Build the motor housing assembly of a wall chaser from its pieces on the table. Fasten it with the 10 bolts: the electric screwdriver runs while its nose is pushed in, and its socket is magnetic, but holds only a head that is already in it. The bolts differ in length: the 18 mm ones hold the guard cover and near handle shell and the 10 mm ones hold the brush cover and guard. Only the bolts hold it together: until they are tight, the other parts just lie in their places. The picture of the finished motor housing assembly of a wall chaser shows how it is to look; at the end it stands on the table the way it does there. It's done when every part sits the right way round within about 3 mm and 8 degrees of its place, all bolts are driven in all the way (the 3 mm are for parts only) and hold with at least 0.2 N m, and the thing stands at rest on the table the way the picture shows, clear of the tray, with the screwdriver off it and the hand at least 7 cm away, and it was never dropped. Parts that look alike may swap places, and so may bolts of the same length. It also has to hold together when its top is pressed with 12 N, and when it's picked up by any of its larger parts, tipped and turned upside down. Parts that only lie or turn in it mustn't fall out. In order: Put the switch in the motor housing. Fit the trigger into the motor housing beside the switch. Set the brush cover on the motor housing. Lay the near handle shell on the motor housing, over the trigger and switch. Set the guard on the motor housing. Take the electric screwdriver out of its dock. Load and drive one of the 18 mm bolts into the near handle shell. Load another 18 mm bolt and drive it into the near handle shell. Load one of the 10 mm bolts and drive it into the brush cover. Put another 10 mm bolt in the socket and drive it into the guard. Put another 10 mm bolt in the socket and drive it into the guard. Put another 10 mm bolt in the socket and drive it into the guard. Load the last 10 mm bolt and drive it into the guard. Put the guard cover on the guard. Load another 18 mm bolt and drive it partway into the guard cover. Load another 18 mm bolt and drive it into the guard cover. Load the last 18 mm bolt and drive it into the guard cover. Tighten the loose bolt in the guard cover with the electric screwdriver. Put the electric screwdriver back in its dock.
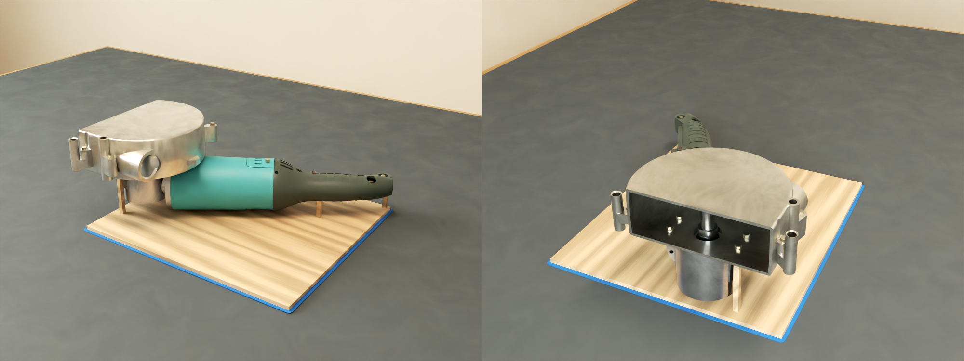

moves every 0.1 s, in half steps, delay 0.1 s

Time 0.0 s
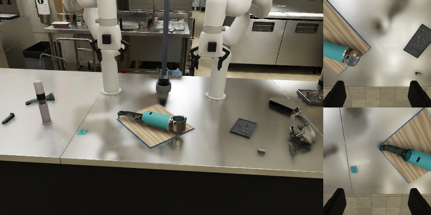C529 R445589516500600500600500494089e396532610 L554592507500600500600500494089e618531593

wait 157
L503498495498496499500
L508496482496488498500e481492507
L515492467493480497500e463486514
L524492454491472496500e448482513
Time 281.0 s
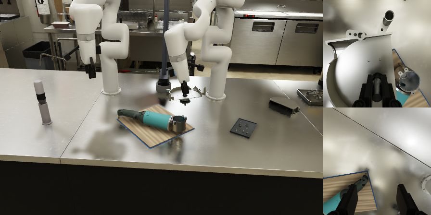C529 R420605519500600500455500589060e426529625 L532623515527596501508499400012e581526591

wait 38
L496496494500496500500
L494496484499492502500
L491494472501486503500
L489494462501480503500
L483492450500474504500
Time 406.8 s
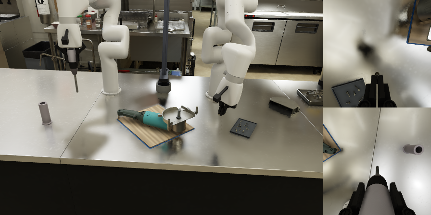C529 R403591529503598481401500486038e423539646 L568634491479598501433484573002e586526586

R594498550500488500500 L414448533499510526500
R585498544501488498500 L413460535499510526500
R574498539501490498500 L408466537499510526500
R557498529501492498500 L407476538500510529500
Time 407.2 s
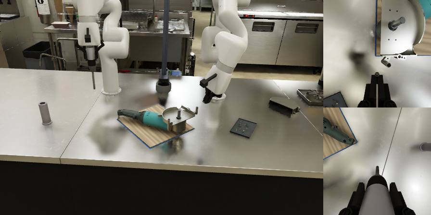C529 R421591539504598482402500478038e421548656 L550624498462592503442474577002e584526595

R539496520501494498500 L407486538497510530500
R524498511501496498500 L404496539497510530500
L399500541497510530500
L402506540497508530500
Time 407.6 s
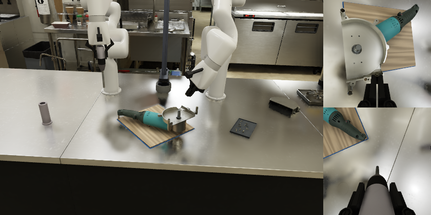C529 R429591542505598482403500475038e420550658 L530621507445583505454464581002e583526598

L399510541495508529500
L404512539495508529500
L404514541495508531500
L404518541495506531500
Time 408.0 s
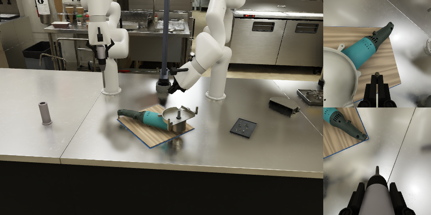C529 R429591542506598482403501475038e420550658 L509623515429570507468458585002e583526595

L404518541493506530500
L407518538494506528500
L407520538494506528500
L405520537492504527500
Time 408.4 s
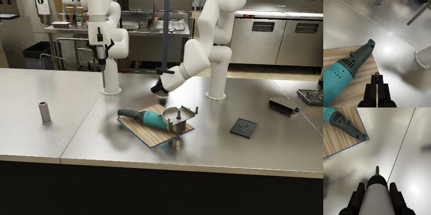C529 R429591542505598482403501475038e420550658 L490626523417554509481457588002e581527585

L404522539492504527500
L405522537494502528500
L406526540494502528500e473532412
L409526539491502529500
